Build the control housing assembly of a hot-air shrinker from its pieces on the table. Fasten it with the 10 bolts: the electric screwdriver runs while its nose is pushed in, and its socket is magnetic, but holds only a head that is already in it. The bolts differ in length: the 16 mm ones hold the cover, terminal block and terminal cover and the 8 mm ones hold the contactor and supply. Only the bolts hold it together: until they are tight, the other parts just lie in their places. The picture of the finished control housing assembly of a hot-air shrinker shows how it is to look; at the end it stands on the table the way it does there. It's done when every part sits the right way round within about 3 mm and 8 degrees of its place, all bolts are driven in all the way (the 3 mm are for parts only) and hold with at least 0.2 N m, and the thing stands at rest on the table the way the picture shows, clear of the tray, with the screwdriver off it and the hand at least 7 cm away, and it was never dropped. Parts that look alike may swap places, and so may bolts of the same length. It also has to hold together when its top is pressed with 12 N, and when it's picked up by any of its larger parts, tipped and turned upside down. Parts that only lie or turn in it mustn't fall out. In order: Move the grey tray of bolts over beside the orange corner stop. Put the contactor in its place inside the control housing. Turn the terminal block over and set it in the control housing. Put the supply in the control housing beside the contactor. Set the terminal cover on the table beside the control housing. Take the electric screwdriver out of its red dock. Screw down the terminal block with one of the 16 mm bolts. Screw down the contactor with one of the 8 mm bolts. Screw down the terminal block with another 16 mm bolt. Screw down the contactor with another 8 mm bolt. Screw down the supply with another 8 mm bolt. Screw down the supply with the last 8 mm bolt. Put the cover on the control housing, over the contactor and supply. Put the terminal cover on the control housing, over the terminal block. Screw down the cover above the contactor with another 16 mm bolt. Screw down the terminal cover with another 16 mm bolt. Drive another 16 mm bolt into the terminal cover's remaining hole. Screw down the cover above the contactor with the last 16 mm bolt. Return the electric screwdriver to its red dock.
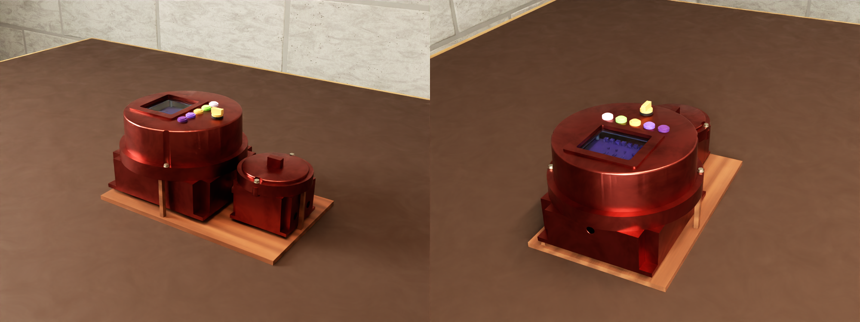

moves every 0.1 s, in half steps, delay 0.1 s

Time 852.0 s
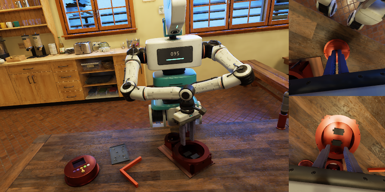C523 R539650447500600500414500449047e472588481 L549672502500600499586500551007e614579475

L500506500
L500508500
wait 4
R500500500
hold
L500510500500500500515
L500510500500500500514
hold
hold
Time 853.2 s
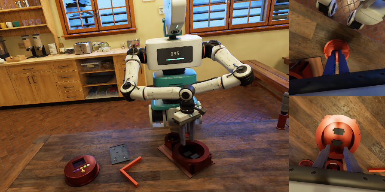C523 R539650447500600500414500449047e472589481 L549673502500600499586500551022e613579475

hold
L500498500
L500492500
L500476500
L500462500
